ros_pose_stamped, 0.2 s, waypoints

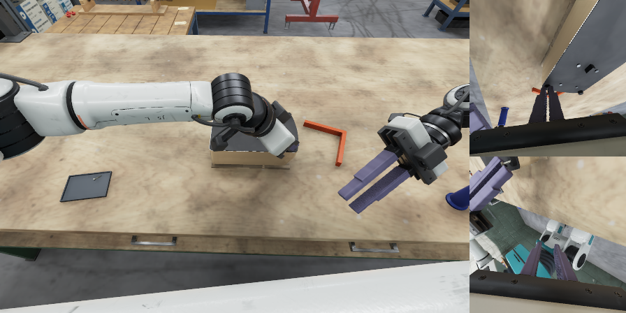R 292 -252 891, -41 76 -50, -45 -65 -62, 30. L 458 -175 870, 26 -58 -77, 92 40 0, 6. Base. Head -5 55. Camera 142 -7 1277, 58 -5 -82, -9 -100 0
right_pose: {position: {x: 0.2919, y: -0.2518, z: 0.8906}, orientation: {x: -0.858, y: 0.122, z: 0.294, w: 0.403}}
right_gripper: {position: 0.0304}
left_pose: {position: {x: 0.4578, y: -0.1753, z: 0.8700}, orientation: {x: 0.517, y: 0.786, z: -0.184, w: 0.283}}
left_gripper: {position: 0.0061}
base: {forward: 0.0000, left: 0.0000, turn_left: 0.000}
head: {pan: -0.091, tilt: 0.953}

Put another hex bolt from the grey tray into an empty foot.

right_pose: {position: {x: 0.2919, y: -0.2518, z: 0.8905}, orientation: {x: -0.858, y: 0.122, z: 0.294, w: 0.403}}
left_pose: {position: {x: 0.4578, y: -0.1753, z: 0.8694}, orientation: {x: 0.517, y: 0.786, z: -0.184, w: 0.283}}
left_gripper: {position: 0.0001}
